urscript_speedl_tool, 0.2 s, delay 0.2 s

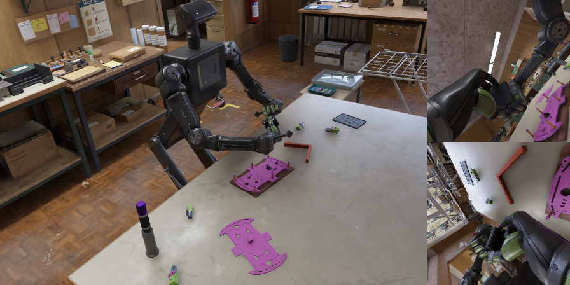R 201 836 1507, 4 -31 95, 42 87 27, 36, tips 15 10 124, 15 79 125, 6 43 74, -10 40 66, -22 39 60. L 185 837 1522, -2 31 -95, 40 88 28, 32, tips 15 -15 124, 16 -79 125, 6 -45 63, -10 -43 56, -22 -41 51. Base. Camera 1759, -5 52 85, 100 9 0

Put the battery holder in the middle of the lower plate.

speedl(in_tool([0.000, 0.000, 0.000, 0.00, 0.00, 0.00]), a=5) # right
rq_move(206) # right
set_thumb([0.005, 0.070, -0.005]) # right
set_index([0.007, -0.052, -0.009]) # right
set_middle([0.000, 0.001, -0.016]) # right
set_ring([0.002, -0.004, -0.011]) # right
set_little([0.004, 0.000, -0.015]) # right
speedl(in_tool([0.000, 0.000, 0.000, 0.00, 0.00, 0.00]), a=5) # left
rq_move(211) # left
set_thumb([0.000, 0.000, 0.000]) # left
set_index([0.000, 0.000, 0.000]) # left
set_middle([0.000, 0.000, 0.000]) # left
set_ring([0.000, 0.000, 0.000]) # left
set_little([0.000, 0.000, 0.000]) # left
set_base([0.000, 0.000, 0.00])
